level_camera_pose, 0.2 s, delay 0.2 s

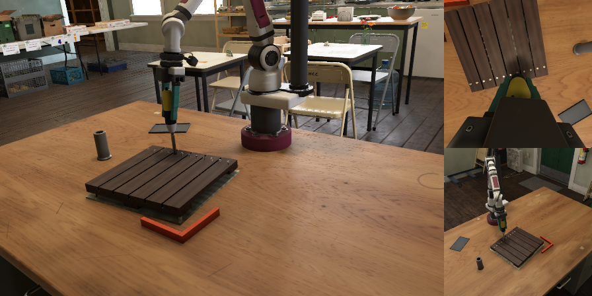R -174 335 1081, -14 98 -11, -67 -1 74, 33. Camera 506, -3 38 92, 100 7 0
R456584520486598489433499574033

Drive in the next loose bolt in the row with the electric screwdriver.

R456585520486598488433500574000
